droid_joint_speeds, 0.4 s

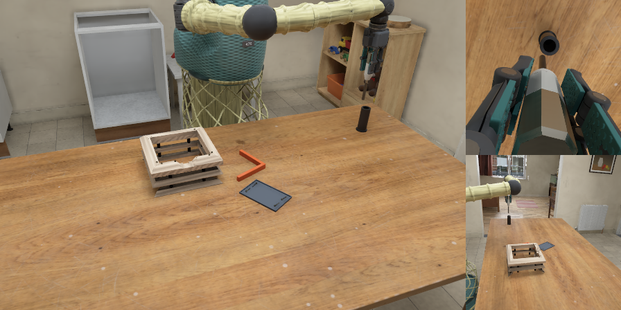R joints 99 -1 92 87 -81 -90 -2, 634 307 283, 0 3 -100, 100 0 0, 31. Torso joints 623. Base. Camera 1705 -862 816, -74 39 -54, 46 89 1

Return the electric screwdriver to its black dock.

[-0.07, -0.09, -0.06, -0.11, -0.06, 0.06, -0.15, 0.81, -0.008, 0.000, 0.000, 0.000]
